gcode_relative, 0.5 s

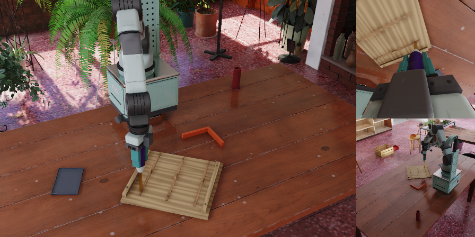R 470 -231 153, 1 -1 -100, 56 -83 1, 35. Camera 1553 -698 1068, -73 42 -54, 48 88 2

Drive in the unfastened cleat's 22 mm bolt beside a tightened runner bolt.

G91 G1 X-0.3 Y0.2 Z5.7 A0.0 B0.0 C0.0 S25.5
